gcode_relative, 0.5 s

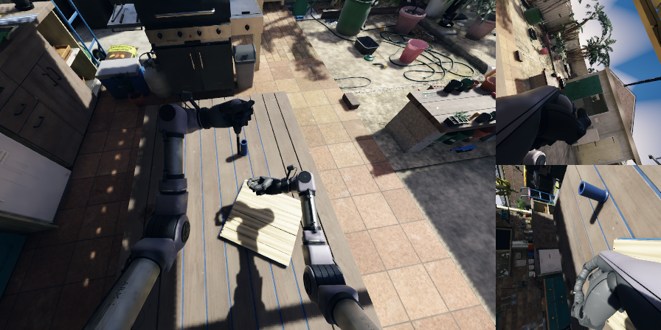R 503 -1 943, -39 90 19, 60 41 -68, 0, tips 16 41 107, 21 52 109, 5 44 66, -12 42 59, -27 39 53. L 600 -16 1250, -54 -78 31, -76 61 20, 0, tips 35 -62 104, 21 -37 69, 5 -36 69, -11 -32 63, -26 -32 57. Base. Head 0 60. Camera 227 0 1605, 50 0 -87, 0 -100 0

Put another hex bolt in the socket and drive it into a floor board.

T1 G91 G1 X14.8 Y9.5 Z7.6 A-1.0 B0.5 C-3.0 S0.0
T2 G91 G1 X-2.7 Y-4.3 Z-18.7 A0.8 B0.1 C2.0 S0.0
